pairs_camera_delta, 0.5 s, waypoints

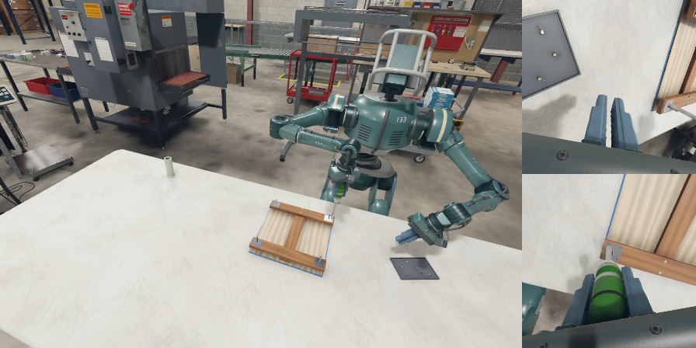R 320 81 1043, -4 83 56, -99 6 -16, 31. L 531 251 964, -56 57 60, -73 -69 -2, 7. Base. Camera 1595, 4 -82 -56

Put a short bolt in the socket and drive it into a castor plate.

R: position x=+0 y=-1 z=-1 grip=-31 | L: position x=+32 y=+25 z=-9 rotation rx=-19.0 ry=+28.4 rz=+9.0 grip=+1 | base forward=+0 left=+0 turn_left=+0.0
